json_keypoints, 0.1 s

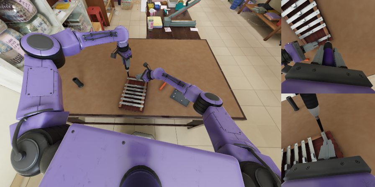R 606 132 68, 21 79 -58, 97 -26 0, 2. L 609 213 195, 2 -1 -100, 58 81 0, 31. Base. Camera 115 12 701, 47 9 -88, 19 -98 0
{"right": {"points": [581.0, 37.3, 137.7, 595.8, 134.8, 68.5, 617.0, 129.0, 68.4]}, "left": {"points": [607.3, 213.5, 314.5, 624.0, 233.3, 194.6, 594.3, 191.9, 194.4]}, "base": [0.0, 0.0, 0.000]}

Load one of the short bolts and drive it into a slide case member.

{"right": {"points": [580.8, 38.8, 127.8, 593.7, 136.9, 58.6, 618.8, 130.1, 58.6]}, "left": {"points": [604.5, 215.6, 304.2, 618.3, 231.3, 184.3, 594.5, 198.1, 184.1]}}
